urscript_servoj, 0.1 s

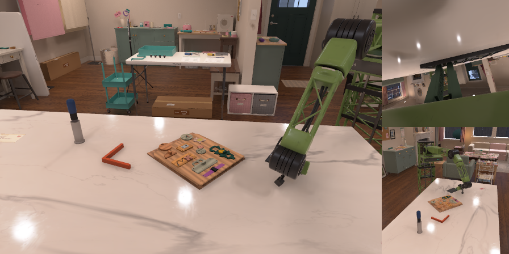R joints -12 82 60 -9 94 -6, 858 127 10, -77 -32 -55, 38 -92 0, 10. Torso joints 816. Base. Camera 1653 574 593, -49 -74 -45, -83 55 0
servoj([-0.2059, 1.4389, 1.0511, -0.1566, 1.6325, -0.1115])
rq_move(230)
set_torso([0.816])
set_base([0.000, 0.000, 0.0000])

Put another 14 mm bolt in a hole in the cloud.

servoj([-0.2059, 1.4400, 1.0504, -0.1567, 1.6323, -0.1115])
rq_move(255)
